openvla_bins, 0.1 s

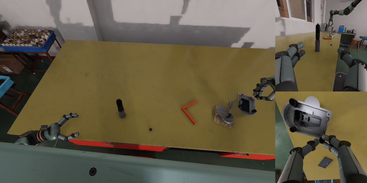R 655 22 660, 0 54 84, 11 -84 54, 6, tips 0 -13 145, 12 10 147, -12 11 146. L -338 180 665, 94 -29 15, 33 80 -51, 89, tips 0 54 146, 12 -53 147, -12 -52 147. Base. Camera 799, 0 -54 -84

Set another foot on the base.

128 129 130 128 128 128 0 128 128 128 128 128 128 128 128 128 128 128 128 128 128 128 181 128 128 128 128 128 128 128 128 128 128 128 128
